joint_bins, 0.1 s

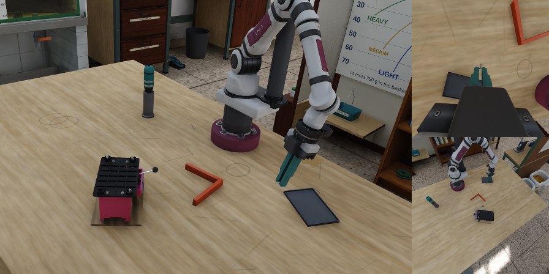R joints -69 33 107 -31 54 80, 182 325 94, 16 -16 -97, -24 -96 12, 6. Camera 973 785 699, -63 -60 -49, -72 68 9

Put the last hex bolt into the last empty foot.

132 128 127 117 133 108 0
